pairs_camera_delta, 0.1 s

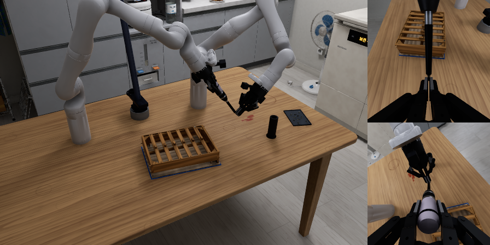R 140 -147 1429, 54 56 63, 5 72 -69, 31. L 261 -54 1548, -64 75 18, -37 -51 78, 2. Camera 955, -1 -84 -55

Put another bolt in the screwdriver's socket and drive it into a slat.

R: position x=+2 y=+1 z=+2 rotation rx=+0.0 ry=+0.1 rz=-0.1 grip=-10 | L: position x=+0 y=+0 z=-1 grip=-2
